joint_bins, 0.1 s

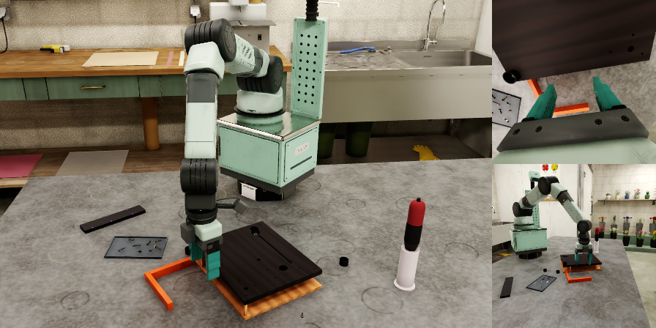R joints -16 61 14 82 -20 40 57, 508 205 72, -2 -1 -100, 33 94 -2, 70. Camera 1141 840 712, -71 -58 -40, -63 78 0

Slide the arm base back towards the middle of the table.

127 130 127 127 128 126 128 190
